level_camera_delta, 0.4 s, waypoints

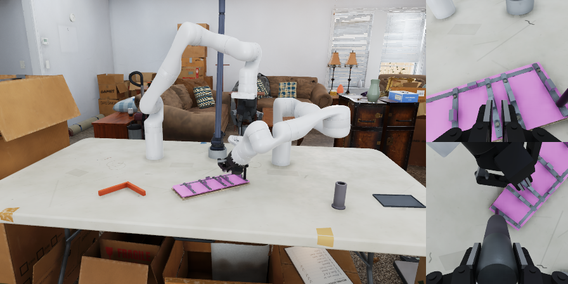R 136 308 1235, 0 100 1, -92 0 39, 37. L 59 451 1178, -30 62 73, 95 17 25, 10. Camera 542, 0 28 96, 100 0 0

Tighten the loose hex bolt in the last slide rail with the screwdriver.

R500507500500500500463 L499503504500500500496
